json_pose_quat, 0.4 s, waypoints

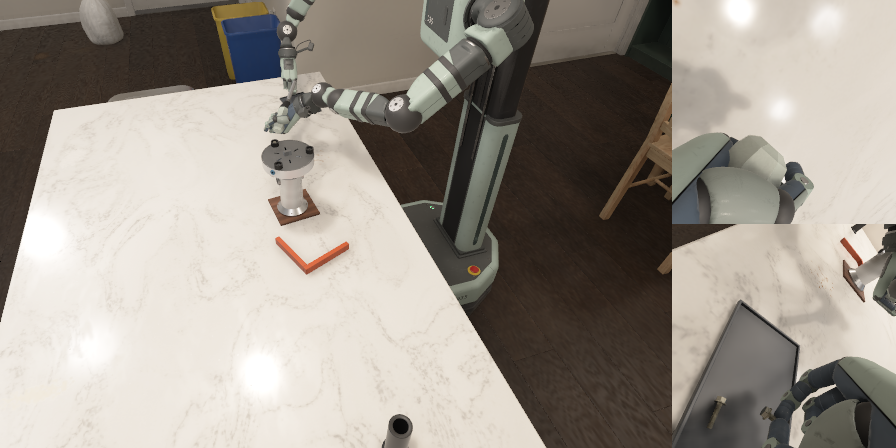R 467 -369 792, 3 -8 -100, 20 98 -7, 0, tips 15 36 89, 17 47 91, 6 38 53, -8 36 47. L 619 -78 871, 96 -28 7, -4 11 99, 0, tips 31 -51 88, 17 -31 66, 4 -27 63, -7 -23 59. Base. Camera 745 1123 1613, -20 -68 -70, -96 29 -1
{"right": {"position": [0.467, -0.369, 0.792], "rotation": [0.019, 0.102, 0.994, -0.039], "gripper": 0.000, "thumb": [0.015, 0.036, 0.089], "index": [0.017, 0.047, 0.091], "middle": [0.006, 0.038, 0.053], "ring": [-0.008, 0.036, 0.047]}, "left": {"position": [0.619, -0.078, 0.871], "rotation": [0.605, 0.525, 0.435, 0.411], "gripper": 0.000, "thumb": [0.031, -0.051, 0.088], "index": [0.017, -0.031, 0.066], "middle": [0.004, -0.027, 0.063], "ring": [-0.007, -0.023, 0.059]}, "base": [0.000, 0.000, 0.000]}

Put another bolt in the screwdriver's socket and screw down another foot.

{"right": {"position": [0.462, -0.343, 0.827], "rotation": [0.011, 0.290, 0.956, -0.041], "gripper": 0.001, "thumb": [0.016, 0.045, 0.083], "index": [0.018, 0.038, 0.085]}, "left": {"position": [0.618, -0.077, 0.871], "rotation": [0.604, 0.526, 0.437, 0.409], "thumb": [0.029, -0.062, 0.081], "index": [0.017, -0.036, 0.042], "middle": [0.005, -0.038, 0.044], "ring": [-0.009, -0.034, 0.040]}}
